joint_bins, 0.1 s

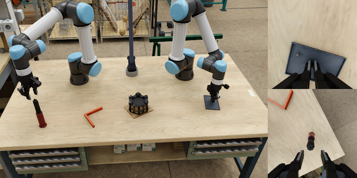R joints -35 3 99 102 90 -95, 554 -602 264, 0 1 -100, 86 -50 -1, 46. L joints -42 1 144 145 90 -125, 399 544 28, 0 0 -100, 99 12 0, 6. Camera 1720 -78 1168, -79 4 -61, 6 100 -1

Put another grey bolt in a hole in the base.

128 128 128 128 128 128 137 128 126 128 126 128 128 17
